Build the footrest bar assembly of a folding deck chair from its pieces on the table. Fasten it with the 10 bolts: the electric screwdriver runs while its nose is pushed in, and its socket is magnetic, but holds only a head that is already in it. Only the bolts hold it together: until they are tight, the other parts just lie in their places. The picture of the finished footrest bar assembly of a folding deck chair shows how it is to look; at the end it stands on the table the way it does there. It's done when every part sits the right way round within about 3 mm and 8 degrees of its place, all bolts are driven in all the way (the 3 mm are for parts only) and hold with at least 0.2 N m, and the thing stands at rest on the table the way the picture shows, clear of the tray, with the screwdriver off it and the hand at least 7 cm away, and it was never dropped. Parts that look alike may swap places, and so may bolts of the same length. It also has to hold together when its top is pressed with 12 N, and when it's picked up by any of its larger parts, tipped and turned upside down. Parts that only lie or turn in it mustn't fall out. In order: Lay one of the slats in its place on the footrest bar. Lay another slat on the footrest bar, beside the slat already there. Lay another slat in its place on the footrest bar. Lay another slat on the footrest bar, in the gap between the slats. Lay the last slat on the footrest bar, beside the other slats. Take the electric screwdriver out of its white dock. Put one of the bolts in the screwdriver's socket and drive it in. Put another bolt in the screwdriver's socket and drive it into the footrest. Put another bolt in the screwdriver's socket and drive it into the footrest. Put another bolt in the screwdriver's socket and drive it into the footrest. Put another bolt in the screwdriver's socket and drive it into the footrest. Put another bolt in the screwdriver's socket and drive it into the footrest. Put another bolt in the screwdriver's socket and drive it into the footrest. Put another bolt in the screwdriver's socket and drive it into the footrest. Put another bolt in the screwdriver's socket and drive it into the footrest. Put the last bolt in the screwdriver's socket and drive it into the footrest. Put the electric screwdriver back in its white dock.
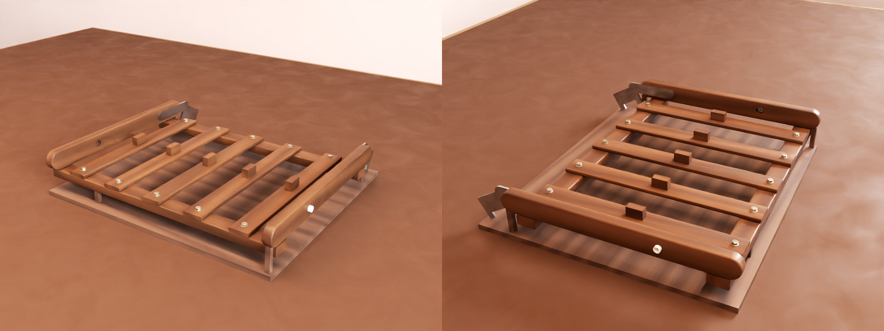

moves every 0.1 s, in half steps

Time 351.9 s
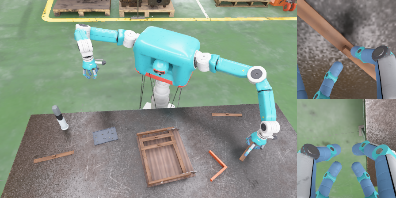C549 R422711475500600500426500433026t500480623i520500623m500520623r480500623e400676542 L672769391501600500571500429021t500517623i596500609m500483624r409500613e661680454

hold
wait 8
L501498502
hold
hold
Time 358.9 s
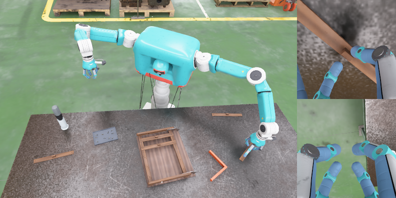C549 R422711475500600500426500433026t500480623i520500623m500520623r480500623e400676542 L672772390500600500571500429021t500517623i596500609m500483624r409500613e660682452

L500510500
L498504501
L498500501
hold
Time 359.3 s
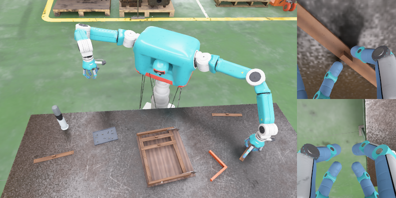C549 R422711475500600500426500433026t500480623i520500623m500520623r480500623e400676542 L672774390500600500571500429021t500517623i596500609m500483624r409500613e660683451

L501498502
Lt500495500m500506500r495500495
hold
Lt500495500m500506499
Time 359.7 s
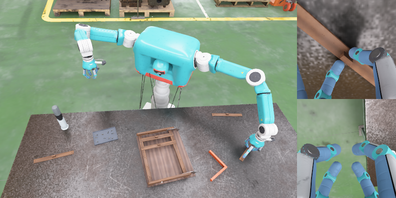C549 R422711475500600500426500433026t500480623i520500623m500520623r480500623e400676542 L672774390500600500571500429013t500513623i596500609m500487624r408500612e660683451

Lt500495500m500507499
Lt500495500
Lt500495500m500505500
Lt500499499m500502499
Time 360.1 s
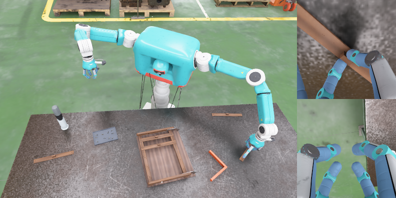C549 R422711475500600500426500433026t500480623i520500623m500520623r480500623e400676542 L672774390500600500571500429005t500509624i596500609m500491624r408500612e660683451

Lt500495496i499500501m500509494r497500497
Lt500490493i496500503m500516489r500500499
Lt500487492i494500505m500519488r503500502
Lm500517489r504500503
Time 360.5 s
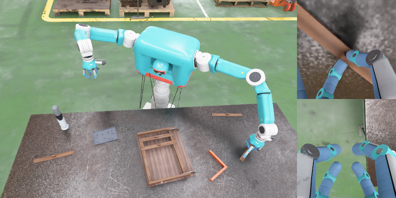C549 R422711475500600500426500433026t500480623i520500623m500520623r480500623e400676542 L672774390500600500571500429003t500509622i592500612m500493622r412500615e660683451

Li495500504r503500502
Li495500504r502500501
Li494500504
Lr499500499
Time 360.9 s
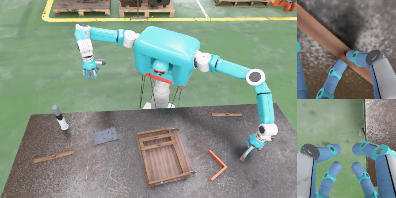C549 R422711475500600500426500433026t500480623i520500623m500520623r480500623e400676542 L672774390500600500571500429003t500509622i585500617m500493622r418500620e660683451

hold
Li496500502
Li496500502
Li495500503
Li495500502
Li496500502
hold
Li498500501
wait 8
Lm500516490
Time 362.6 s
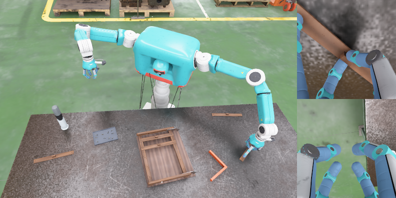C549 R422711475500600500426500433026t500480623i520500623m500520623r480500623e400676542 L672774390500600500571500429003t500509622i576500622m500493622r419500620e660683451

hold
hold
hold
hold
hold
hold
hold
hold
hold
hold
hold
hold
hold
hold
hold
hold
hold
Lt500487492
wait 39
Lr497500498
hold
hold
hold
hold
hold
hold
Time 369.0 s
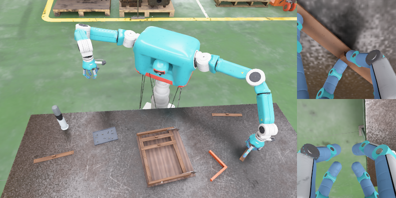C549 R422711475500600500426500433026t500480623i520500623m500520623r480500623e400676542 L672774390500600500571500429003t500509622i576500622m500493622r418500620e660683451

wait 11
L501494502
L500490500
L498484501500502500500
L492474503500508500500
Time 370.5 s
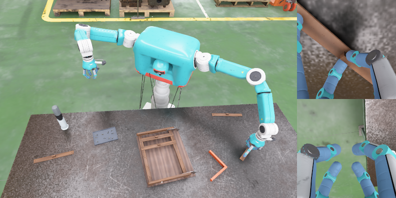C549 R422711475500600500426500433026t500480623i520500623m500520623r480500623e400676542 L672772390500600500570500428003t500509622i576500622m500493622r418500619e660682452

L485466506500516500500
L475460506500530500500
L463460504500544500500
L453462506500558500500
